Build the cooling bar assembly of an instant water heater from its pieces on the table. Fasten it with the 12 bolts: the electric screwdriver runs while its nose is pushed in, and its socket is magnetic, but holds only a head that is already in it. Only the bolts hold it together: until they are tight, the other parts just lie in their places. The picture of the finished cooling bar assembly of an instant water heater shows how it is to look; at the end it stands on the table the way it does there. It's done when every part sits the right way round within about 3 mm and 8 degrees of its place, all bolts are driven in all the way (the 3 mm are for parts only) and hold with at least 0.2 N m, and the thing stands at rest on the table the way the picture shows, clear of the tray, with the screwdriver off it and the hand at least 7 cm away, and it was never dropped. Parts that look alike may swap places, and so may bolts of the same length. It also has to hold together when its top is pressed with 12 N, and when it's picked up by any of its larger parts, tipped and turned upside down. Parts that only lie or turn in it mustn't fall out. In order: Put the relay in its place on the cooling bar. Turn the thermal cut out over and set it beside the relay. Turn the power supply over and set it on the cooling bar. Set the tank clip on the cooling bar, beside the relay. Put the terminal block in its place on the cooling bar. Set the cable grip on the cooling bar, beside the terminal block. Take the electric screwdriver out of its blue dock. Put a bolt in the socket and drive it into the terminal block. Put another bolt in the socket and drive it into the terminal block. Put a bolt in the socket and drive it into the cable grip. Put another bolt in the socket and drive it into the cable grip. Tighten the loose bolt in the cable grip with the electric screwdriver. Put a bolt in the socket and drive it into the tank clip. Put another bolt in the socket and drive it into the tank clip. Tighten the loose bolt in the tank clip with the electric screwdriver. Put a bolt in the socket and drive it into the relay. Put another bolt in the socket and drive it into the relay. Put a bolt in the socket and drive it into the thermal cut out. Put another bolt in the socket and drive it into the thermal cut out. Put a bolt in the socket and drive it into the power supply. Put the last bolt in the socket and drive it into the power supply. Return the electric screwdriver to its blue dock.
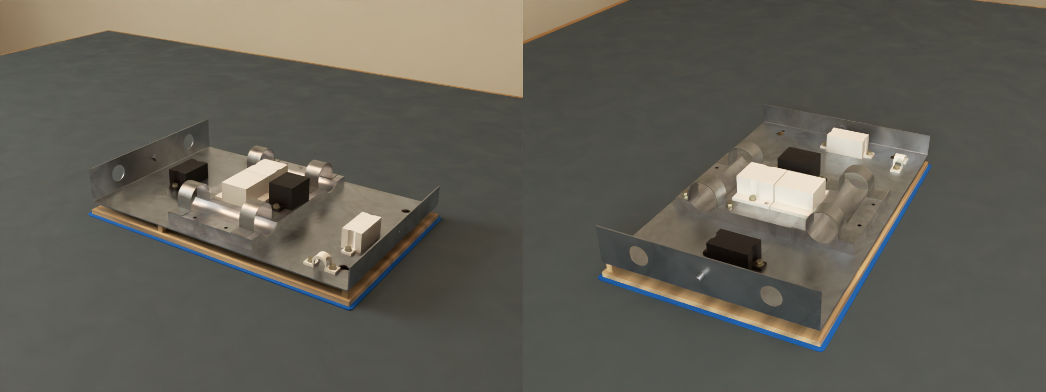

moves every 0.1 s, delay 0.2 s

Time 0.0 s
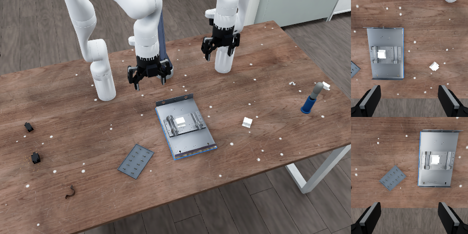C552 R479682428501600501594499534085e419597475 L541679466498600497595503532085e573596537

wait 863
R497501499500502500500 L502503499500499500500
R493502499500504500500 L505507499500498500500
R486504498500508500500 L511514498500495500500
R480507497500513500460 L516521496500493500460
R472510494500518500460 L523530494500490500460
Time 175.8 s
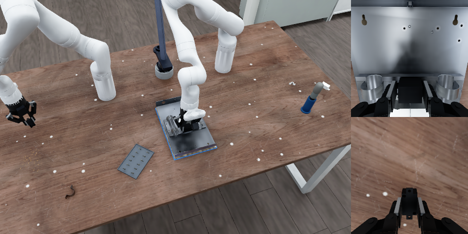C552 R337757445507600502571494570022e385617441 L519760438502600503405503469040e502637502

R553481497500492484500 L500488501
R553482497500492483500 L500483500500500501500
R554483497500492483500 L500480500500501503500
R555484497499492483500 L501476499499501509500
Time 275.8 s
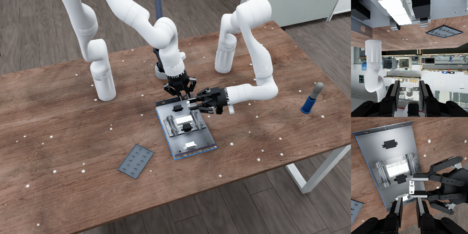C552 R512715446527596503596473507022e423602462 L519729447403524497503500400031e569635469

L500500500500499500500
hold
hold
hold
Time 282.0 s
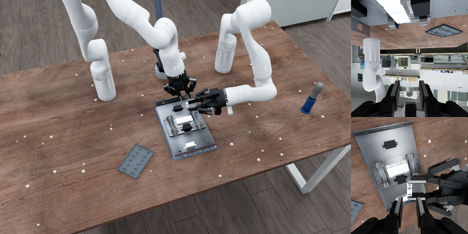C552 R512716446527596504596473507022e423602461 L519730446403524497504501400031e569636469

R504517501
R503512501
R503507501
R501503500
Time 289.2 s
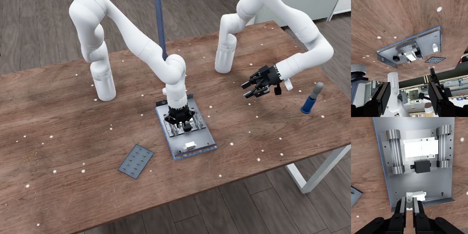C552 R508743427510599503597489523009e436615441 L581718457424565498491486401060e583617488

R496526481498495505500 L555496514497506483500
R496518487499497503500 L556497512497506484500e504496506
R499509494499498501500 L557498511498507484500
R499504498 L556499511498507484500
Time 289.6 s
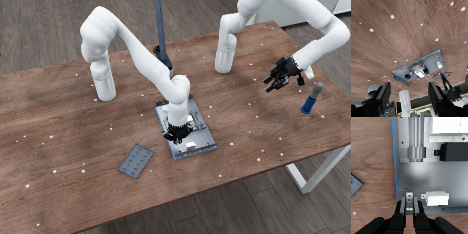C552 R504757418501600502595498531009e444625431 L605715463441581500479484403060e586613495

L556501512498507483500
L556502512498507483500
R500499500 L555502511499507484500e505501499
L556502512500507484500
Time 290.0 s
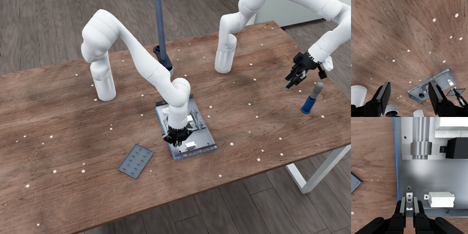C552 R504758417501600501595499533009e445627430 L629714468461592501467487407060e589612496

L554504512500507484500
L553506512500507484500
L546508510500506486500
L539508508500505488500e503504496
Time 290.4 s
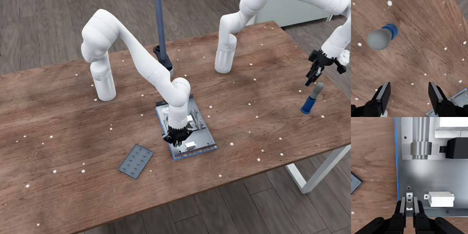C552 R504758417501600501595499533009e445627430 L652715472482598503455495411060e592613496

L529506506500504491500
L519505503500503494500
L510504501500502496500
hold
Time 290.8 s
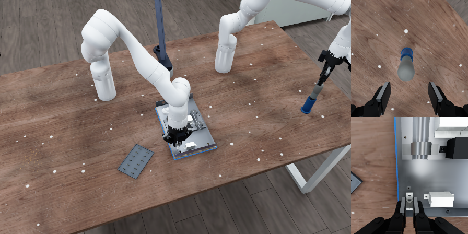C552 R504758417501600501595499533009e445627430 L667717475497600504449502414060e594614495

hold
hold
hold
hold
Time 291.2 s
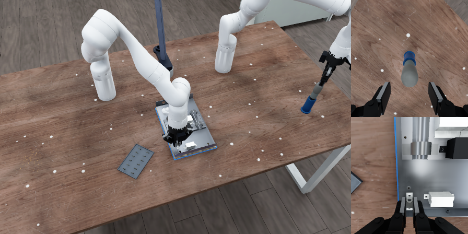C552 R504758417501600501595499533009e445627430 L669718476500600504448503415060e594615495

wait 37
R500501500 L500502500
R500503500 L500505499
R499507501 L500510500
R499510501 L500516500
R499510501 L500520501
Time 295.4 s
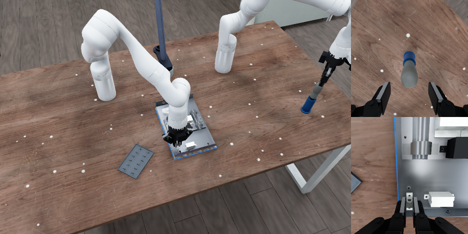C552 R504759417501600501595499532009e446627430 L669719475500600504448503415060e594615495

R500508500 L500523500
R500506499 L501522501
R500504499 L501520500
R500503499 L501514500
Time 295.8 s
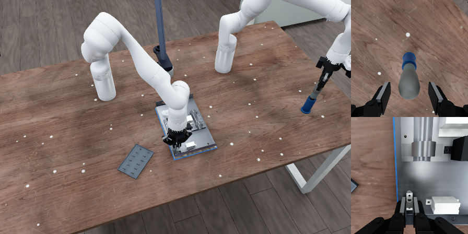C552 R504762417501600501595499533009e447629428 L669726475500600504448503415060e596617493

R500503500 L500508499
R500503500 L499503500
R500502500 L499501500
hold
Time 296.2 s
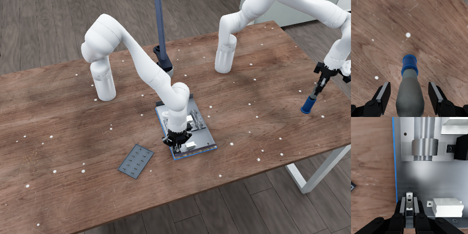C552 R504764417501600501595499533009e447630428 L669733475500600504448503415060e598619491

R499501500
L500500500500500500460
L500500500500500500460
R500502501 L500500500500500500460
L500500500500500500460
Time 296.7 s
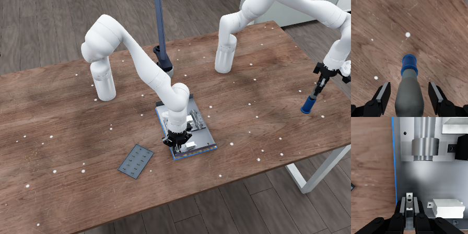C552 R504765417501600501595499533009e447630428 L669733475500600504448503415060e598619491

L500500500500500500466
hold
hold
hold
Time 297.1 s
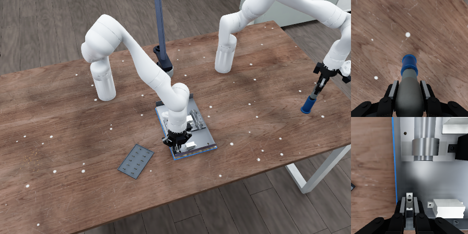C552 R504765417501600501595499532009e448630428 L669733475500600504448503415034e598619491

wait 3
L501497500
L501492500
L501484501
L501476500
L501474500e493494505
L500473499
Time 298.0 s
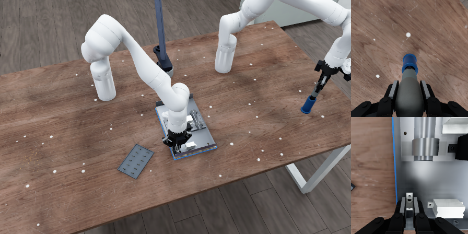C552 R504765417501600501595499532009e448630428 L669729476500600504448503415034e598618492

L499473500
L499471499
L500472499
L500476499
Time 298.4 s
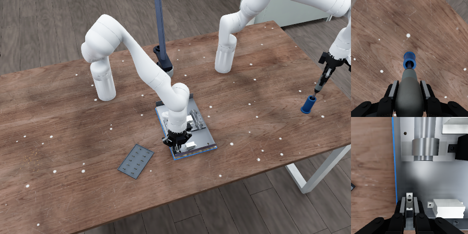C552 R504765417501600501595499532009e448630428 L669718476500600504448503415034e595615495

L501482500
L501489501
hold
L500498500
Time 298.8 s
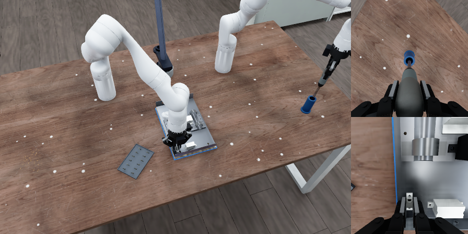C552 R504765417501600501595499532009e448630428 L669709475500600504448503415034e593613498

hold
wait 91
R500502501500500500514
R500502501500500500507
hold
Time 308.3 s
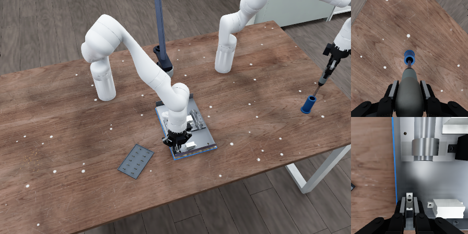C552 R504765417501600501595499532009e448630428 L669708476500600504448503415034e593612498

hold
hold
hold
hold
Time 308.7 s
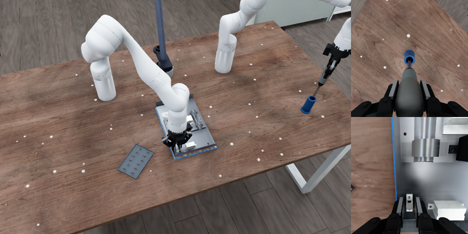C552 R504765417501600501595499532016e448630428 L669708476500600504448503415034e593612498

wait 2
R500498499
R500496499
R500492499
R500489500
R500485499500501500500
R500484499500502500500
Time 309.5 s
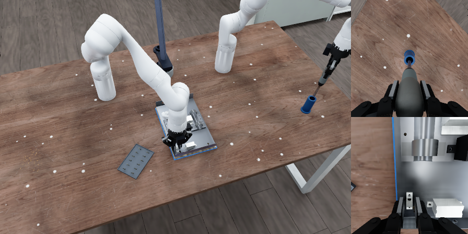C552 R504764417501600501595499533016e447629428 L669708476500600504448503415034e593612498

R497485498500506500500
R494487497500510500492
R490491496500515501500
R487495495501519500500
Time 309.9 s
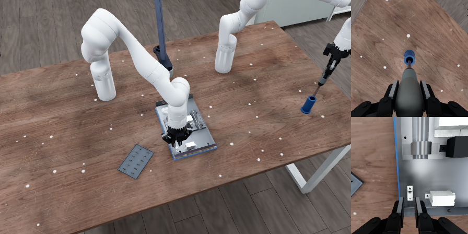C552 R503757417501600501596499529016e445626431 L669708475500600504448503415034e593612498

R485498494500522500500
R482501492500525500500
R483501493500526500500
R482502492500526500500
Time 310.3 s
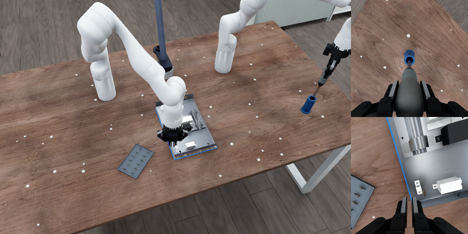C552 R498755414501600501600499498007e442622434 L669708476500600504448503415034e593612498

R482502493500526500500
R482503493500526500500
R482502493500526500500
R483503493500526500500
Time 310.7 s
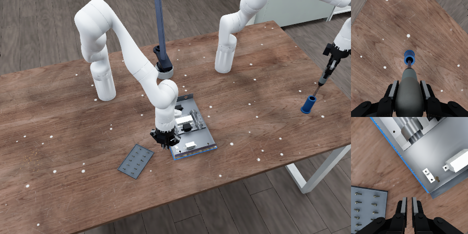C552 R493755411501600500594499465007e440620435 L669708476500600504448503415034e593612498

R483503493500526500500
R483504494500526500500
R483503493499526499500
R483504493500526500500
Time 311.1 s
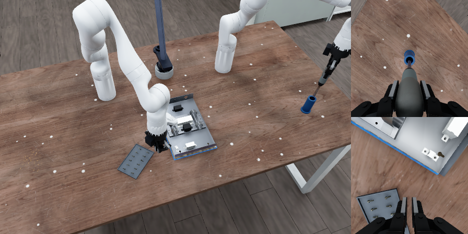C552 R486757407501600500573500432007e439618437 L669708475500600504448503415034e593612498

R483504493500526500500
R483504493500525500500
R483504494500525500500
R483505493500526500500
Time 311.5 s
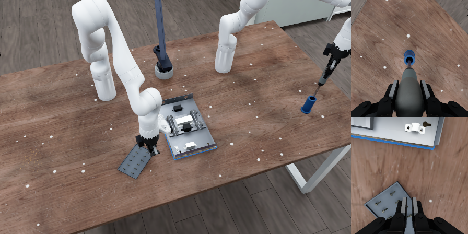C552 R478758403501600500537499407007e438617438 L669708476500600504448503415034e593612498

R483506494500526500500
R483506494500526500500
R485505494500525500500
R486504493500524500500
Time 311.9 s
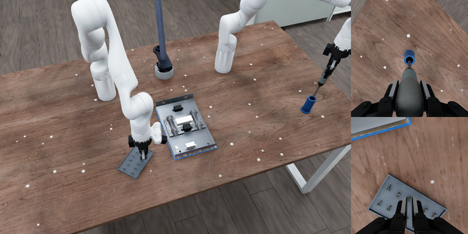C552 R472760399501600499505499400007e438617438 L669708476500600504448503415034e593612498

R487504495500521500500
R489505496500517500500
R492504497500512500500
R495502498499507500500
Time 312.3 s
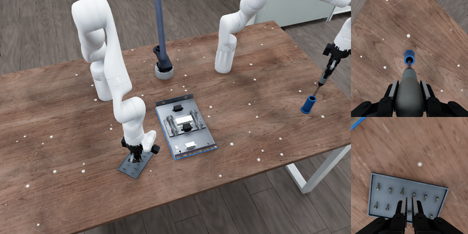C552 R466762396501600499470500405007e438618438 L669708476500600504448503415034e593612498

R498500499499503500500
R500500500500501500500
hold
hold
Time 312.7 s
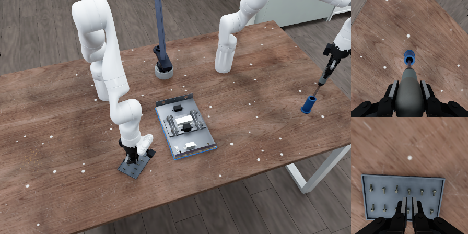C552 R463763395501600499458499409007e439618437 L669708475500600504448503415034e593612498

hold
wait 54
R500502500
R499505500
R499508501
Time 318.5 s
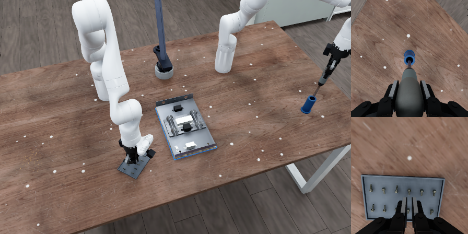C552 R463764395501600499458499409007e439618437 L669708476500600504448503415034e593612498

R499508501
R500507501
R501507500
R501505500
